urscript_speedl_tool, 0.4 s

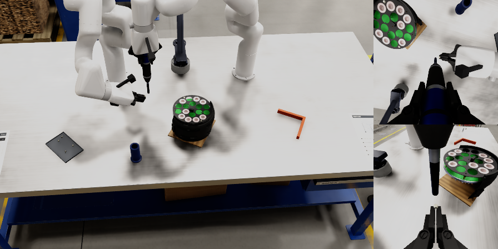R -186 1189 1186, 81 51 29, 34 1 -94, 2. L -146 982 1200, 0 100 0, -94 -1 -34, 34. Camera 1337, 1 75 66, 100 -2 0

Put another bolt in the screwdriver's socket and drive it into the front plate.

speedl(in_tool([0.015, 0.000, 0.025, 0.00, 0.00, -0.02]), a=5) # right
rq_move(253) # right
speedl(in_tool([0.000, 0.000, 0.000, 0.00, 0.00, 0.00]), a=5) # left
rq_move(255) # left
